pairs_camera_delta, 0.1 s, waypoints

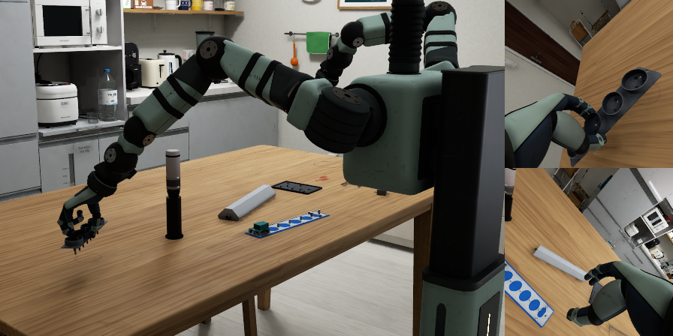R 161 -134 1819, 3 99 16, -71 -10 70, 53, tips 12 7 105, 20 72 106, 5 72 105, -8 34 55. L -376 143 1427, -1 97 23, 100 3 -7, 33, tips 13 -17 104, 20 -62 105, 6 -63 105, -9 -36 47. Base. Camera 1326, 1 -97 -23

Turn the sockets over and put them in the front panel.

R: position x=-6 y=+4 z=-4 rotation rx=-2.1 ry=+3.1 rz=-0.7 grip=-1 thumb thumb_x=+0 thumb_y=+0 thumb_z=+0 index index_x=+0 index_y=+0 index_z=+0 middle middle_x=+0 middle_y=+0 middle_z=+0 ring ring_x=+0 ring_y=+0 ring_z=+0 | L: position x=+29 y=-9 z=+1 rotation rx=-0.1 ry=-5.1 rz=-1.3 grip=-14 thumb thumb_x=+1 thumb_y=-11 thumb_z=-2 index index_x=-1 index_y=+6 index_z=-1 middle middle_x=+0 middle_y=+6 middle_z=-2 ring ring_x=+0 ring_y=+1 ring_z=+1 | base forward=+0 left=+0 turn_left=+0.0
